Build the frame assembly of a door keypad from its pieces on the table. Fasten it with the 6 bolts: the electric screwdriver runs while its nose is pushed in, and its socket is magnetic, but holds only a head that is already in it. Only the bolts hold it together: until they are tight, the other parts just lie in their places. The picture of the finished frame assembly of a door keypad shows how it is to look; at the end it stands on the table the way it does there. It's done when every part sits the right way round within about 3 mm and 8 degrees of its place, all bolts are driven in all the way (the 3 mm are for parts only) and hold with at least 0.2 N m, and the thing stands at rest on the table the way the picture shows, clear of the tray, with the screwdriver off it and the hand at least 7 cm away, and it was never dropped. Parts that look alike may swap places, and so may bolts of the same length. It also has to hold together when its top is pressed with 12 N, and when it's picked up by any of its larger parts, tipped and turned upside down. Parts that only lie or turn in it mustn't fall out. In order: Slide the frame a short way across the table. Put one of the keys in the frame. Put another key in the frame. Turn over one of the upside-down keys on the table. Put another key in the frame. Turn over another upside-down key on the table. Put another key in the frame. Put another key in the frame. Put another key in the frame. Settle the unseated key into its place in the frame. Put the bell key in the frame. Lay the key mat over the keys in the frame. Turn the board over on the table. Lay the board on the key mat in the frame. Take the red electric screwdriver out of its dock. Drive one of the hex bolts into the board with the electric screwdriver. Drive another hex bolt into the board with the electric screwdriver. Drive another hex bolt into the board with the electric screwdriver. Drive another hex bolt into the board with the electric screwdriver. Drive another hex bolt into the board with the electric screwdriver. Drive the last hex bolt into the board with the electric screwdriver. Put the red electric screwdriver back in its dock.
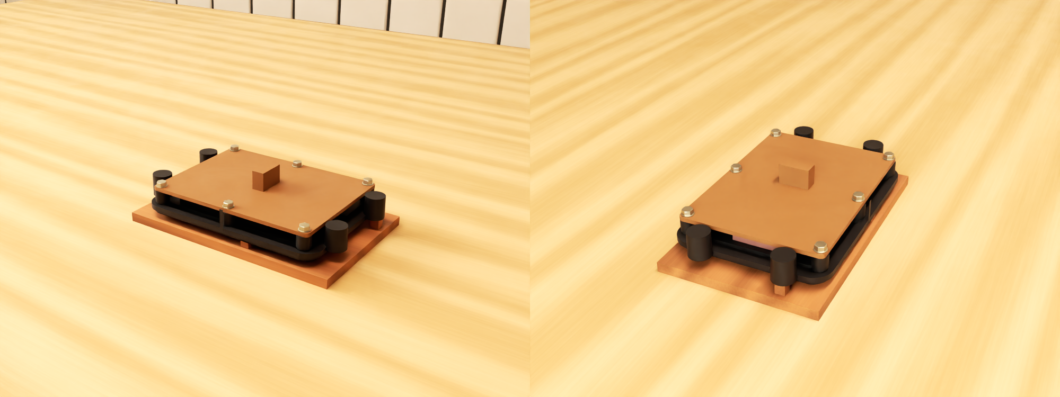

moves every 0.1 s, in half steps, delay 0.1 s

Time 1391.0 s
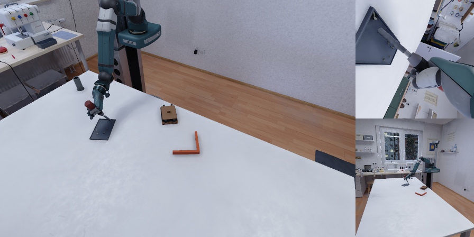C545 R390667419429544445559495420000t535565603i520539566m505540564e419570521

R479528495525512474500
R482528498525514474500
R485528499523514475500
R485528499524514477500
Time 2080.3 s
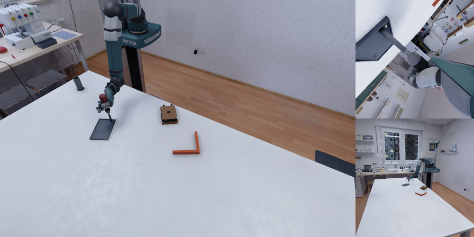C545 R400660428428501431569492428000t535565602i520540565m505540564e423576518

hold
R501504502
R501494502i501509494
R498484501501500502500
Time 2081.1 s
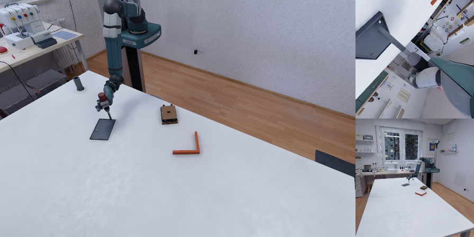C545 R399658427428505431568493427000t535565602i520540565m505540564e423572519

R469516485518508473500
R468518486519508470500
R468520488521510469500
R471522489521510469500
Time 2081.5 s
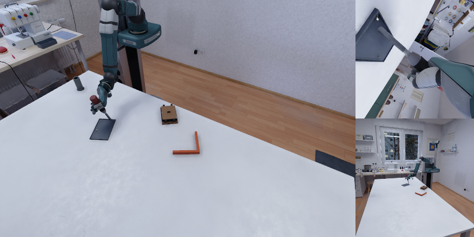C545 R392662424427527437563489423000t535565602i520540564m505540564e420570521

R472524493521512469500
R473526497519512470500m501505496
R476526498519514470500
R477528502519514470500
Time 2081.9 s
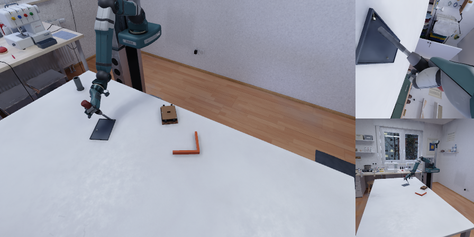C545 R386669423431551449553488416000t535565602i520540564m505540564e417569522

R478528503517516471500
R479530507517516471500
R482532508518516473500
R484530510517516475500
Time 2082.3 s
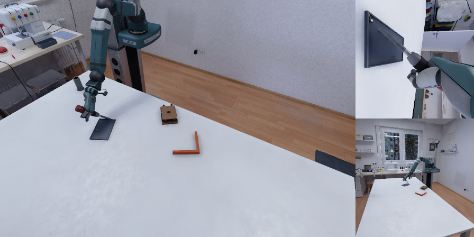C545 R381676424439571465540490409000t535565602i520540565m506540564e414571522

R488522508514514480500
R498516507508508487500m500505496
R510518505506504492500
R512514504
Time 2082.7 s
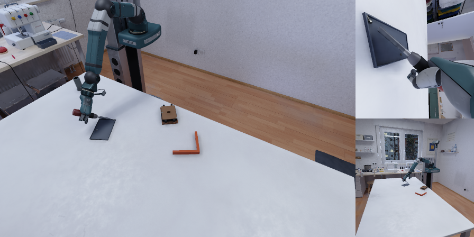C545 R378683427447582478530494405000t535565602i520540565m506540564e412574521

hold
hold
hold
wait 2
Rm499505496
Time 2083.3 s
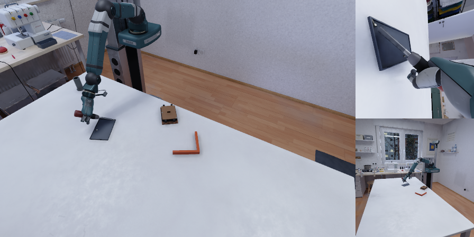C545 R379685427449583480530495405000t535565602i520540565m506540564e412575521

hold
hold
hold
hold
Rm501505496
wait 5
Ri502509494
hold
hold
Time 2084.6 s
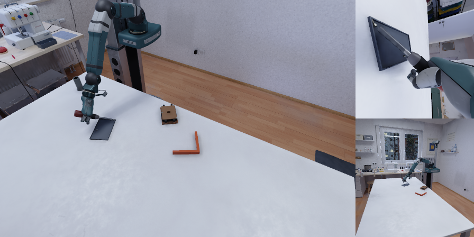C545 R379685427449583480530495405000t535565602i521540565m506540564e412575521

hold
hold
hold
Ri501509494
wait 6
Ri500509494
hold
hold
hold
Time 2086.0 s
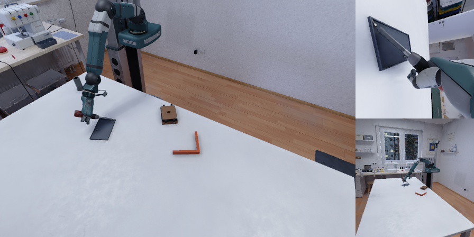C545 R379685427449583480530495405000t535565602i520540564m506540564e412575521

Rm500505496
hold
Ri502509494
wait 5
R503500501501500497500
R505502502506500498500
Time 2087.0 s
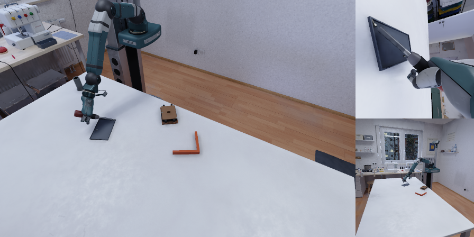C545 R379685427449583480530495405000t535565602i520540564m505540564e412575521

R507504502
R506502500
R506500500501500497500
R506500500
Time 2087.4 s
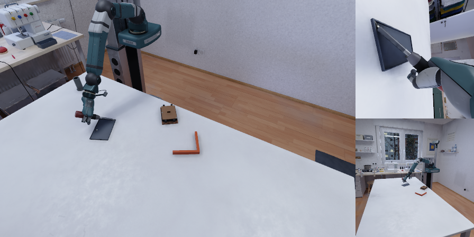C545 R380686428449584482530497405000t535565602i520540564m505540564e413575521

R506500500500498500500
R506502500
R505502502
hold
R503502503
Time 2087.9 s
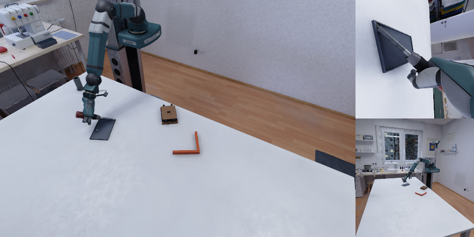C545 R381686428450584482530497405000t535565602i520540564m505540564e413575521

Rm500505497
R502502499503498501500
R506502492508494504500
R506500487510490505500
R506500487511488507500
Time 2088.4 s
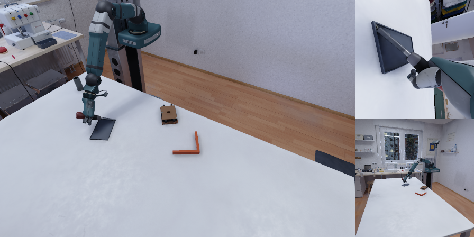C545 R381686426450585483532500405000t535565602i520540565m505540564e413576520

R509498488511488507500
R510498486510488505500
R510500486510488505500
R510500486508488506500
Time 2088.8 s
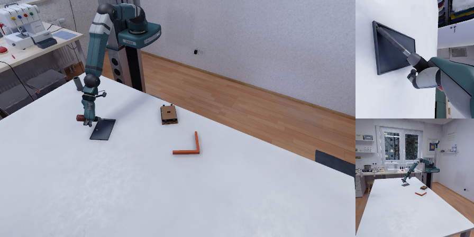C545 R383686423447583486539509408000t535565602i520540565m505540564e414579519

R512498487508488506500m500504496
R512498487508488506500
R512500487508488506500
R512500487506488506500i501509493
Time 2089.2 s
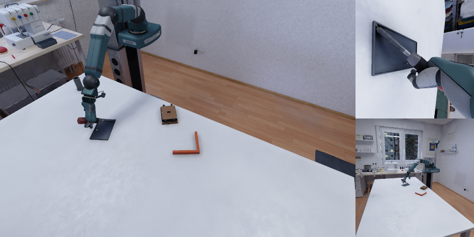C545 R385686420444582486546517413000t535565602i520540565m505540564e416582518

R514498487506486506500
R514498487506486506500
R515498488506488506500m501505496
R515498488505488507500
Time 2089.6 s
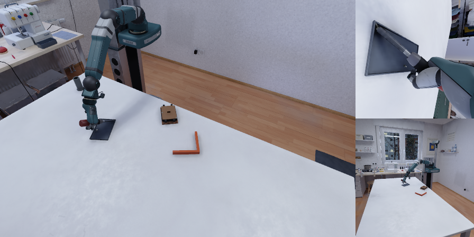C545 R387685416442580485553524419000t535565602i520540564m505540564e417585517

R515498488505486507500
R515498488505486507500
R517498488504488505500
R517498488504488505500
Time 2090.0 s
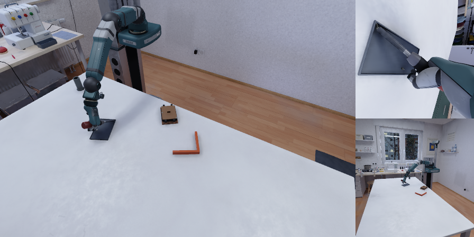C545 R389685413439577482560530425000t535565602i520540564m506540564e419588516

R514498491504490505500
Ri502509494
R503498501
R501496502
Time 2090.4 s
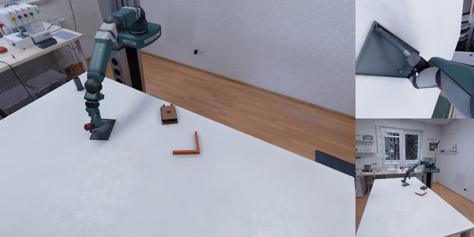C545 R392685411438576480563534431000t535565602i520540564m506540564e420591515

R503494501i501509494
R503494501
R503494501
hold
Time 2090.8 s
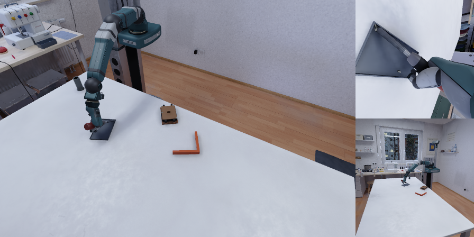C545 R392684411438576480564534431000t535565602i520540564m506540564e420590515

R501496502
R500496500
R499494498
R499494496m500505496
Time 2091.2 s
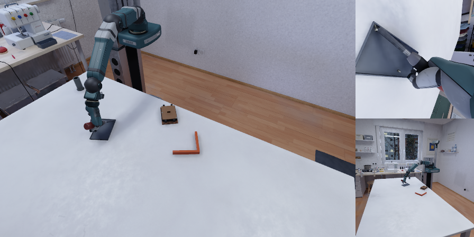C545 R392683411438576480563534430000t535565602i520540564m506540563e420590515

R498492494
R498492494
R501486496497500499500
R506476498492498501500
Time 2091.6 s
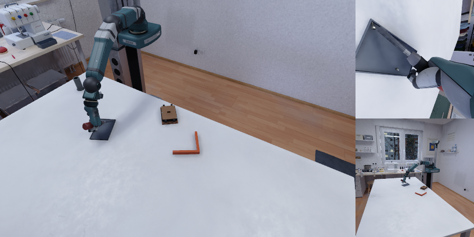C545 R391682410438576480563534430000t535565602i520540564m506540563e420591515

R512470504487496505500
R516468509479494507500
R519466512474492509500
R522466514470490512500m499505496
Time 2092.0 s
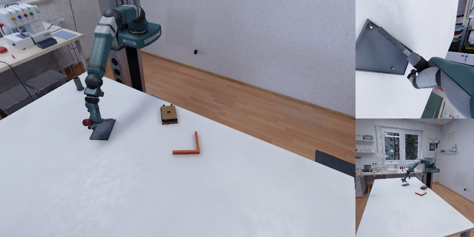C545 R392677410436571471564529429000t535565602i520540564m506540563e421581517

R523466517469490513500
R524466521469492513500
R523468524468492511500
R521470524469492513500
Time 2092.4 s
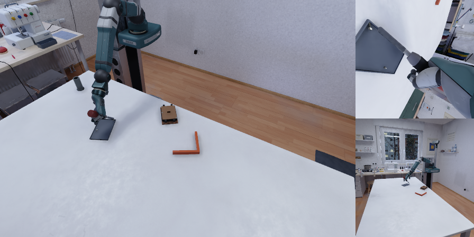C545 R397669413432555451566518428000t535565602i520540564m505540563e423570520

R520472527470494512500m501505497
R521472529469494513500
R522476533469494513500
R522476533469494513500
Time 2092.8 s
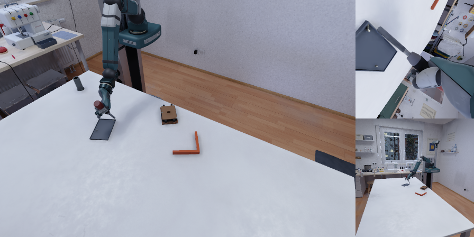C545 R402662419430535437569507428000t535565602i520540564m505540564e425566522

R521478531469496513500
R517482530470496512500
R513488525476498510500i501509495
R511492519482498508500
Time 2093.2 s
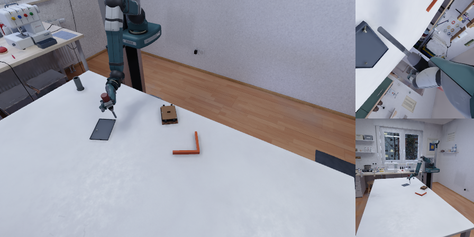C545 R406656425431512429571498430000t535565602i520540564m505540564e427567521

R507494514489498504500
R502496506494500502500
Rm500504496
R500500500
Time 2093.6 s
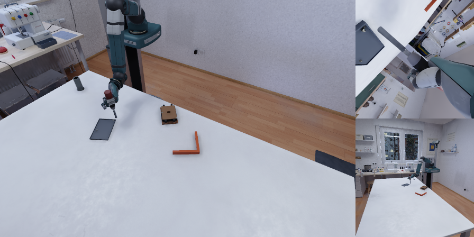C545 R408655428431503428572494431000t535565602i520540565m506540564e427569520

hold
Ri502509494
hold
hold
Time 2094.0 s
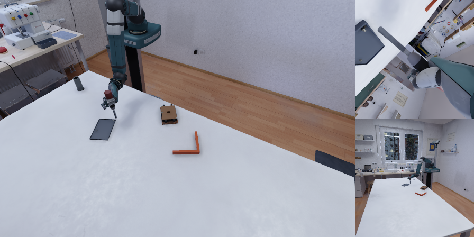C545 R408655428431502428572494431000t535565602i521540565m505540564e427569520

hold
Ri501509494
hold
hold
hold
Rm500505496
hold
Ri501509494
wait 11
Ri500509494
hold
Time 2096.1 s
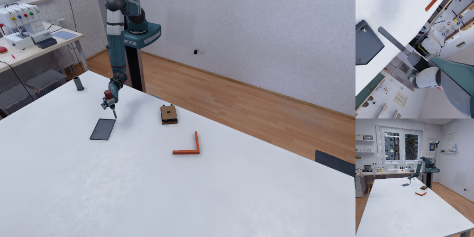C545 R408655428431502428572494431000t535565602i520540564m505540564e427569520

hold
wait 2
Ri502509494
hold
hold
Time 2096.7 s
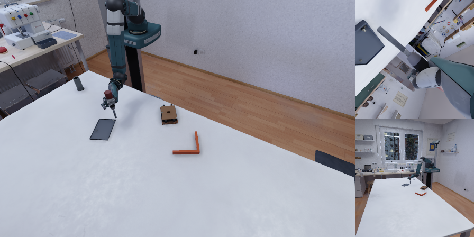C545 R408655428431502428572494431000t535565602i520540564m505540564e427569520

R489502498500502500500
R474504492500504500500
R467508490500506500500
R466510495499506498500
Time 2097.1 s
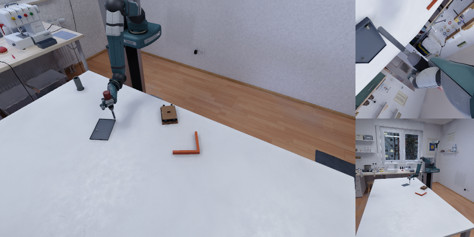C545 R405655427430502429571494430000t535565602i520540564m505540564e426571519

R478514497
R491520499
R498520501500500500500
R500516500
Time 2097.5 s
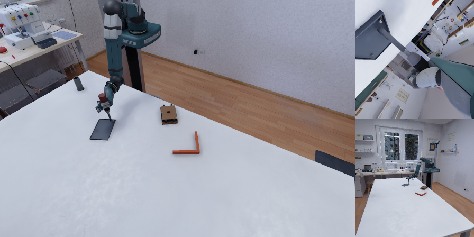C545 R400659426428502431569493428000t535565602i520540564m505540564e424575518

R500512500i501509495
R501514502m501505496
R500512500
R500510500
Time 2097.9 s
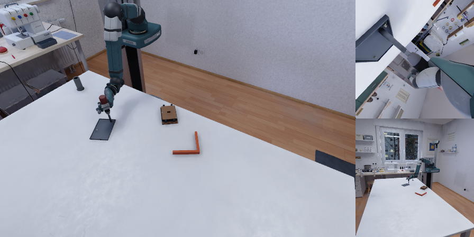C545 R400661426428502431569493428000t535565602i520540564m505540564e424576518

R501504502
R501494502
R498484501
R497478499500500500500m500505496
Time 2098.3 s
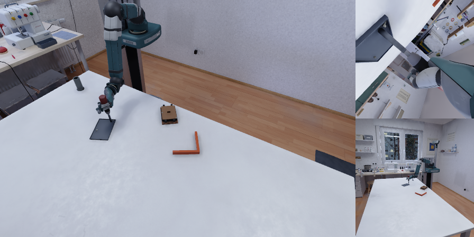C545 R400660426428503431569493428000t535565602i520540565m506540564e424575518

R489482493506502494500i502509494
R483498487514504487500
R476508481519504481500
R472516480523506475500
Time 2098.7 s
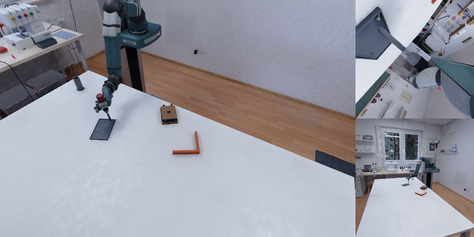C545 R398658425427509432568494427000t535565602i521540565m506540564e423572520

R472518480524508472500
R473520482524508472500
R473520484524510472500
R476522487526510472500i501509494
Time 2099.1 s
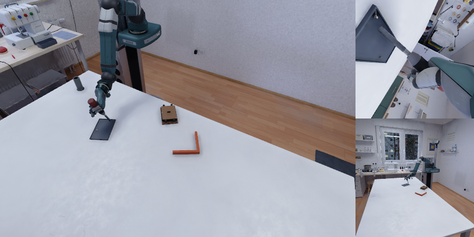C545 R392664421428533440563495422000t535565602i521540565m506540564e420570521

R480524490527510474500
R480526492525512474500
R479528495522514473500
R480530498523514475500
